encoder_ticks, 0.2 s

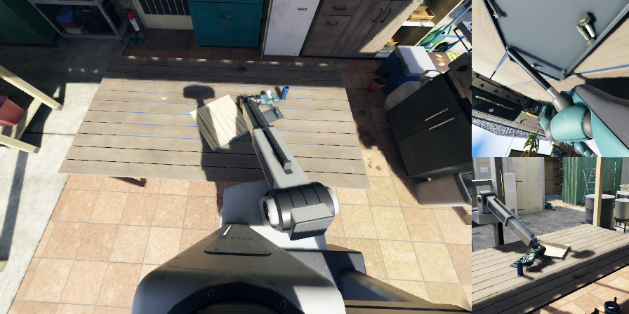R joints -11 62 272 -89 -82 -47, 748 -92 84, 11 -85 52, 36 -45 -82, 0, tips 35 66 101, 18 32 74, 5 29 74, -8 26 68, -19 27 70. Torso joints 690. Base. Camera 10 173 884, 36 1 -93, 3 -100 0
1918,2752,272,1036,1111,1508,0,35,66,101,18,32,74,5,29,74,-8,26,68,-19,27,70,690,0,0,2048

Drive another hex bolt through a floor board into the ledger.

1918,2753,271,1039,1112,1508,0,34,68,100,20,32,74,5,29,74,-8,28,52,-18,28,47,690,0,0,2048
